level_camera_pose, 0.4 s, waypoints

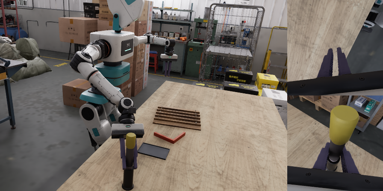R -13 566 753, 14 62 -77, -98 -1 -18, 30. L 226 501 1880, 0 100 0, -98 0 -19, 13. Base. Camera 678, 2 35 94, 100 -7 0
R497641438514562423402499482030 L557625720500600500402500481013 B500500500

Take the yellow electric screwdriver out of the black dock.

R497637439514562423402499482000 L557626718500600502403500475000
